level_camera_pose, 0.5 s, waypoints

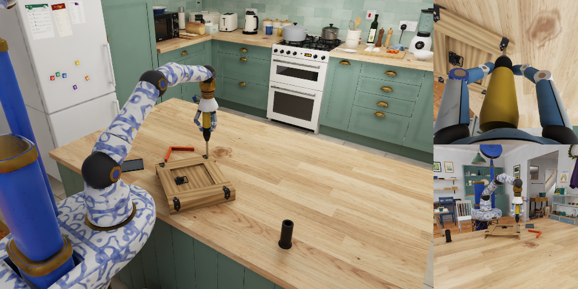R -40 656 1321, 0 100 -2, 97 0 24, 28, tips 0 -30 146, 17 10 146, -14 9 146. Base. Camera 868, 0 49 87, 100 0 0
R490664580500600498597500524028t500500500i500500500m500500500 B500500500

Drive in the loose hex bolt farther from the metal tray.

R490664580500600498597501524014t500533483i467475471m531477472
